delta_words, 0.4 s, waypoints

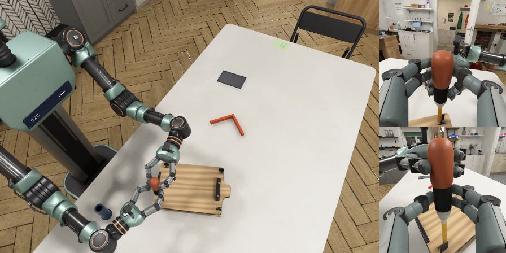R -168 872 311, 66 4 75, 75 -2 -66, 22, tips 0 -20 144, 12 19 146, -12 19 146. L -162 824 321, -36 4 -93, -93 0 36, 27, tips 0 21 145, 12 -23 146, -12 -23 146. Base. Camera 1088, -4 83 56, 100 5 0

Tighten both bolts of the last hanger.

R right 1 down 3 close 15t500530484i500474489m500474489 L right 1 down 2 tipaway 0 close 15t500468483i500526490m500527489 B500500500
